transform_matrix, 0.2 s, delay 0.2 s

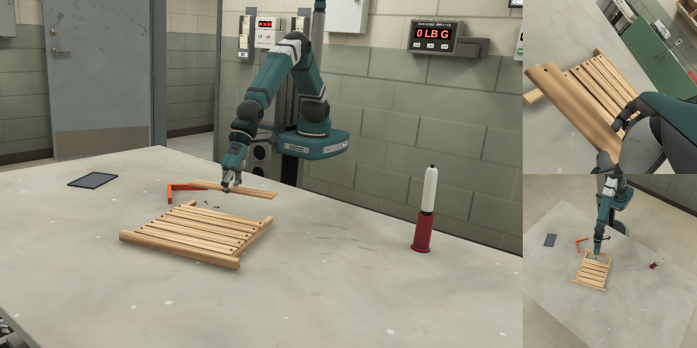R 190 -646 71, -7 -1 -100, 27 -96 -1, 20, tips 17 22 107, 17 70 107, 6 45 63. Base. Camera 977 -1580 501, -57 77 -29, 79 60 6
matrix: 0.959 0.273 -0.071 0.190 0.273 -0.962 -0.010 -0.646 -0.071 -0.010 -0.997 0.071; gripper: 0.020; thumb: 0.017 0.022 0.107; index: 0.017 0.070 0.107; middle: 0.006 0.045 0.063
base: 0.000 0.000 0.000

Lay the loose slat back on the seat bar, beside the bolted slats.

matrix: 0.960 0.272 -0.065 0.191 0.272 -0.962 -0.015 -0.649 -0.067 -0.003 -0.998 0.072; gripper: 0.005; thumb: 0.017 0.032 0.103; index: 0.019 0.059 0.103; middle: 0.006 0.045 0.062
